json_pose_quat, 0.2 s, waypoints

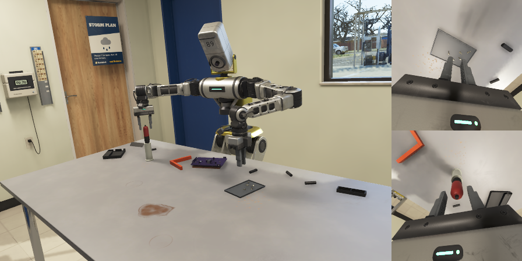R 439 -273 199, 1 0 -100, 87 -50 1, 48. L 450 402 113, 0 0 -100, -100 -9 0, 20. Base. Camera 1415 1137 549, -68 -70 -23, -70 71 -9
{"right": {"position": [0.439, -0.273, 0.199], "rotation": [0.002, 0.865, 0.502, 0.006], "gripper": 0.048}, "left": {"position": [0.450, 0.402, 0.113], "rotation": [0.000, 0.739, -0.673, -0.001], "gripper": 0.020}, "base": [0.000, 0.000, 0.000]}

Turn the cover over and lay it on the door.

{"right": {"position": [0.439, -0.280, 0.232], "rotation": [0.002, 0.864, 0.503, 0.004]}, "left": {"position": [0.450, 0.402, 0.112], "rotation": [0.001, 0.739, -0.674, 0.001]}, "base": [-0.001, 0.000, 0.001]}
